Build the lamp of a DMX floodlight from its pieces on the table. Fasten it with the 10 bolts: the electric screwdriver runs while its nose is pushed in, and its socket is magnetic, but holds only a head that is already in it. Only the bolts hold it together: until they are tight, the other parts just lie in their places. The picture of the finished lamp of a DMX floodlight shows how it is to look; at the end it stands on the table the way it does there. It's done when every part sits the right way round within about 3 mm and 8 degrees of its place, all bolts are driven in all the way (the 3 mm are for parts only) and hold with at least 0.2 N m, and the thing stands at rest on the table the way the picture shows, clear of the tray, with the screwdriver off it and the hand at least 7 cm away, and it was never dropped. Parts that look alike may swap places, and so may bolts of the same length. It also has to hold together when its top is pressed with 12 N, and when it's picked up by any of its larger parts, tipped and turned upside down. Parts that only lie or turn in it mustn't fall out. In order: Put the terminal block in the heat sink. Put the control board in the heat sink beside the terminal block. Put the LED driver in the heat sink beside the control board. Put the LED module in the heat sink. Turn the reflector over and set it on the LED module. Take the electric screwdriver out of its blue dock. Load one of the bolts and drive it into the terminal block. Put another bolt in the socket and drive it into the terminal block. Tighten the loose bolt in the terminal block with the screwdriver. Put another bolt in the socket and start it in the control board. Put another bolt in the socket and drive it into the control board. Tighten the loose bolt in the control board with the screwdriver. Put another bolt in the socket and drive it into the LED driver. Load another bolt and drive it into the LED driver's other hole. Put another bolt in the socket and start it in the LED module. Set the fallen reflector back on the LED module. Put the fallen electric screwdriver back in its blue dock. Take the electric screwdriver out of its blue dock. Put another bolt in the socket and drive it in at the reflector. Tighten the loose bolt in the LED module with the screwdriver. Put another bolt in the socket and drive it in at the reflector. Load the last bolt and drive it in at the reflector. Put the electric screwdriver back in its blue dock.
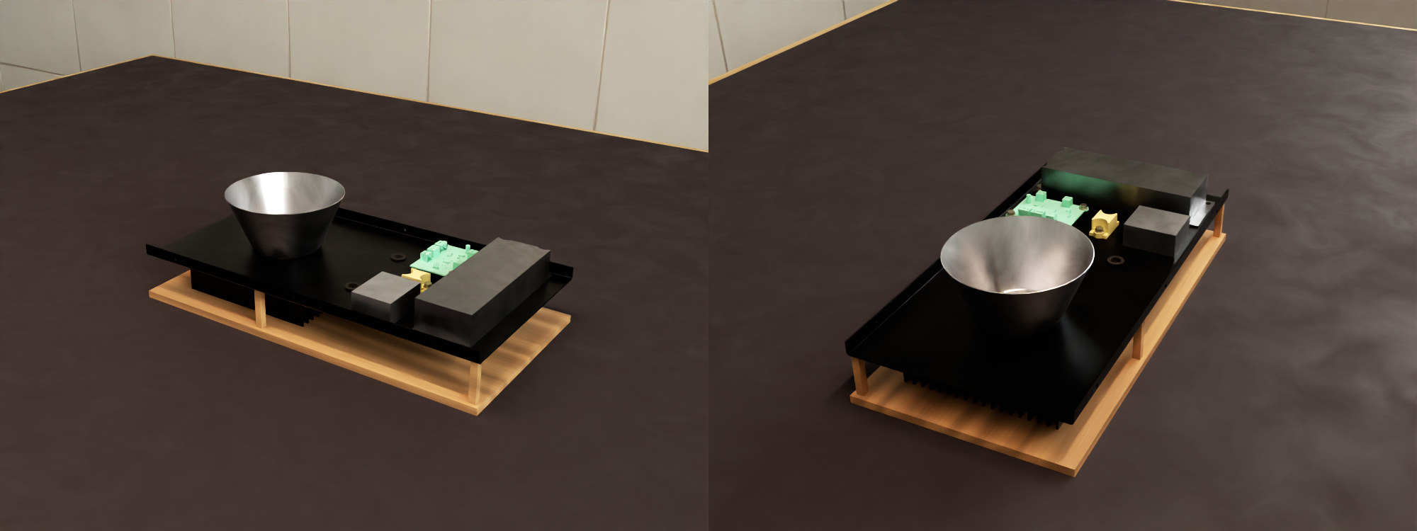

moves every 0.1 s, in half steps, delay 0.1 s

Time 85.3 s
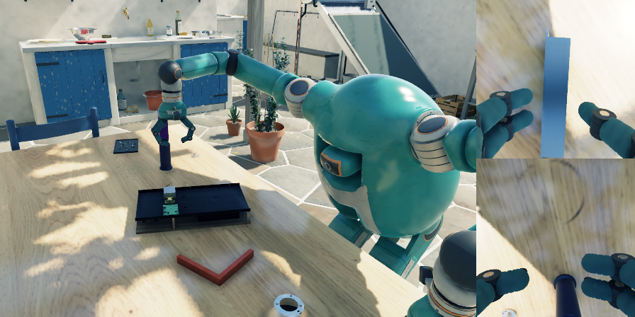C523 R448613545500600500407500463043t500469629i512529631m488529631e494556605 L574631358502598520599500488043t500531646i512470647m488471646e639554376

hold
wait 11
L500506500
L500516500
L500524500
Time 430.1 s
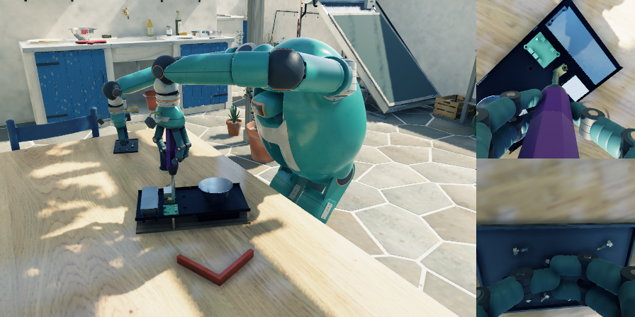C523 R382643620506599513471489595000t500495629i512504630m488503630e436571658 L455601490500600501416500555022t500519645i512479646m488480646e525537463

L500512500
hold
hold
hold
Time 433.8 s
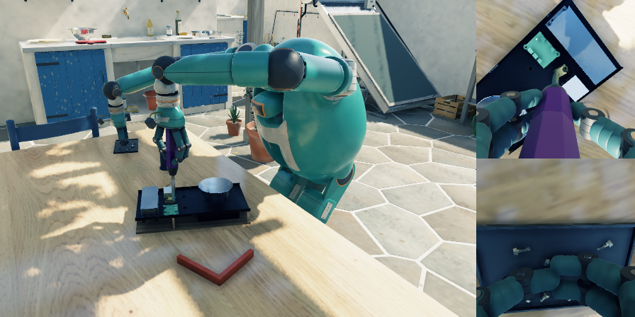C523 R382644620506599513471489595000t500495629i512504630m488503630e436571658 L455602490500600501416500555023t500519645i512480646m488480646e525537463

hold
hold
hold
hold
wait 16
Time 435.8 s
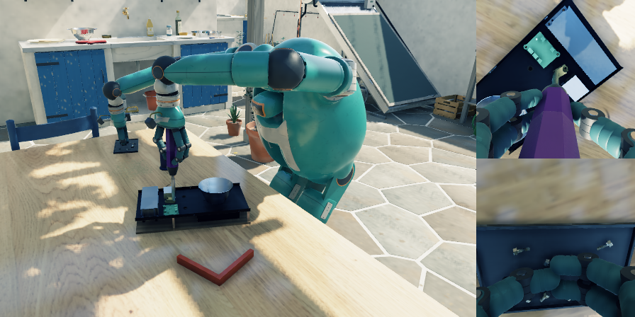C523 R382644620506599513471489595000t500495629i512504630m488503630e436571658 L455602490500600501416500555023t500519645i512480646m488480646e525537463

hold
R500492500 L500494500
R500480500 L500484500
R504462486492496497500 L501464498502500501500
R516450465484492492500 L501442498507500504500t500486495i500512496
R527450444474486485500 L496430502511500505500m500511496
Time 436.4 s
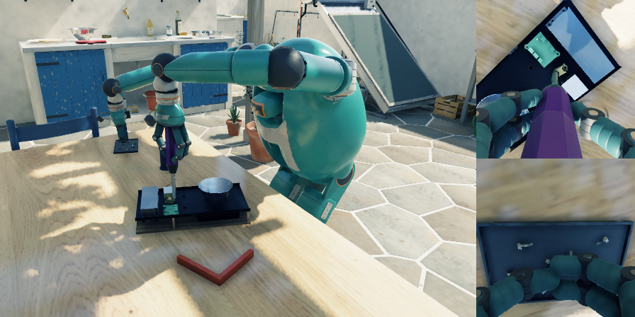C523 R382639619506599511470492595000t500495629i512504630m488503630e436569659 L455598490500600501416499555023t500520645i512480646m488480646e525536463

R535458425463482480500 L489426510513500506500
R539462415455478480500 L474434526514500507500
R540464416454478482500 L456456545516500505500
R540466414453480484500e501510496 L444472557514502504500
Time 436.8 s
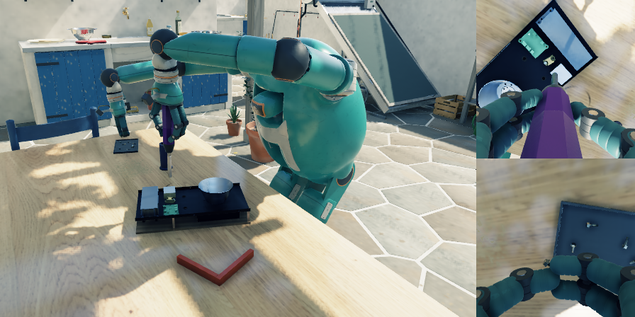C523 R390630604519597488458519589000t500495629i512504630m488503630e436569659 L452584492495599510416490554023t500520645i512480646m488480646e526532464

R540472409452480485500 L442478560513500506500t500487495
R541478408451480487500 L443482558512500508500
R543484409450482489500 L447484556512500508500
R543486409451484492500 L456486545510500507500
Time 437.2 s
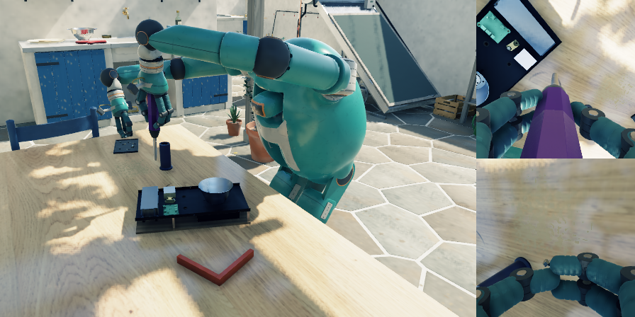C523 R398623586531587463451548572000t500495629i512504630m488503630e436573657 L442580503492598519417483553023t500520645i512480646m488480646e516532472

R544492407451484492500 L469490532507500504500
R544494407449486493500 L485494516503500502500
R543498404448488495500t500502499 L494496506
R545500405448490495500
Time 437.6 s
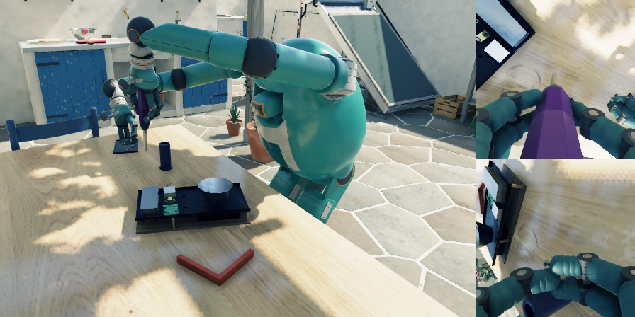C523 R409620563544564437447576539000t500495629i512504630m488503630e438584652 L433577512489596525418477552023t500520645i512480646m488480646e511533478

R545504405447490497500e520566455
R545504405446492498500 L501498498e503494499
R546506404447496497500
R543504409449498498500
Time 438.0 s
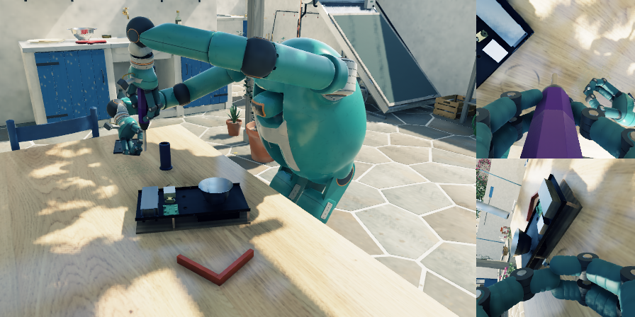C523 R419620543551534421448585503000t500495629i512504630m488503630e442598642 L433577512488596525418476552023t500520645i512480646m488480646e511533478

R539504415453498498500
R530504431464500500500
R521502454476500501500
R511502476486502500500
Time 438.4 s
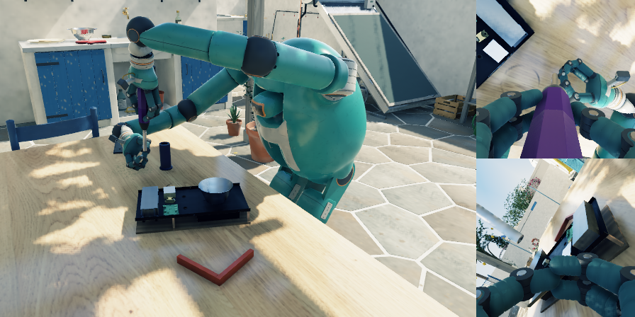C523 R427620525553505415450583474000t500495629i512504630m488503630e449610627 L433577512488596525418476552023t500520645i512480646m488480646e511532478

hold
hold
hold
hold
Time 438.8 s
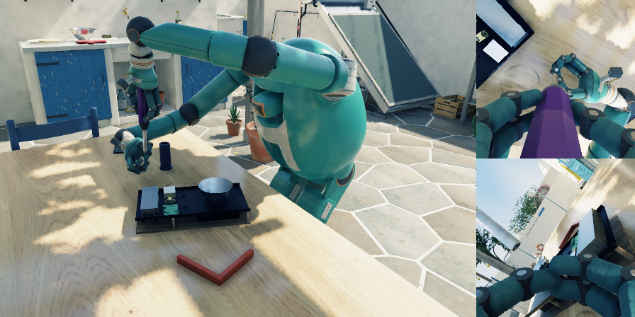C523 R428620522552500415450581469000t500495629i512504630m488503630e451612624 L433577512488596525418476552023t500520645i512480646m488480646e511532478

hold
hold
hold
hold
Lm500510497
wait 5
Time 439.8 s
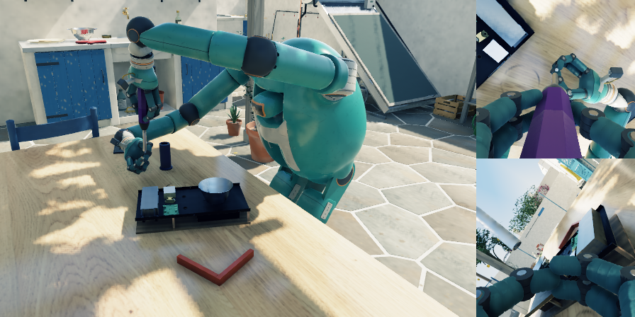C523 R428620522552500415450581469000t500495629i512504630m488503630e451612624 L433577512488596525418476552023t500520645i512480646m488480646e511532478

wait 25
L500500500
L496512502
L492524505
L491528503
L494524501
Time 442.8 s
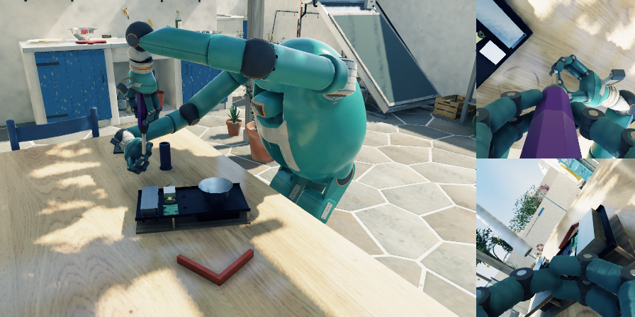C523 R428620522552500415450581469000t500495629i512504630m488503630e451612624 L432580513488596525418476552023t500520645i512480646m488480646e510534478

L497514501i500511496
L499506502
R500498500
hold
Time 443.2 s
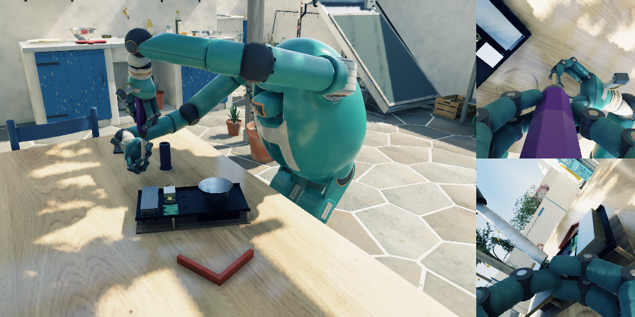C523 R428620522552500415450581469000t500495629i512504630m488503630e451612624 L431584513488596525418476552023t500520645i512480646m488480646e509536479

Rm500498499
L501500503
hold
R500498500502500501500 L499500502
